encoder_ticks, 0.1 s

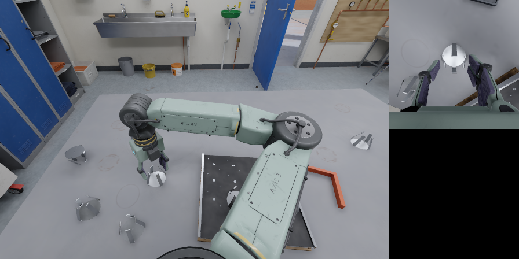R joints 45 96 -82 126 -80 93 45, 589 120 61, 0 0 -100, 60 -80 0, 62. Torso joints 581. Base. Camera 240 -4 557, 74 -3 -67, -4 -100 0
2564,3144,1117,3485,1136,3105,2560,62,581,0,0,2048

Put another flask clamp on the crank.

2564,3144,1116,3485,1136,3105,2560,36,581,0,0,2048
